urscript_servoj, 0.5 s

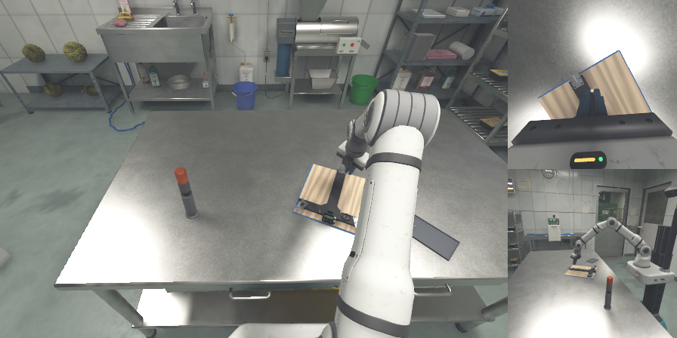R joints 17 48 83 -9 35 39, 704 -219 69, 20 -15 -97, -76 -65 -5, 6. Torso joints 455. Base. Head 0 43. Camera 6 151 731, 73 1 -69, 1 -100 0
servoj([0.2983, 0.8454, 1.4485, -0.1588, 0.6133, 0.6847])
rq_move(241)
set_torso([0.455])
set_base([0.000, 0.000, 0.0000])
set_head([0.0082, 0.7555])

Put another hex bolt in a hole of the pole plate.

servoj([0.2085, 0.9031, 1.4379, -0.4568, 0.4953, 0.9340])
rq_move(247)
set_base([0.000, 0.000, -0.0001])
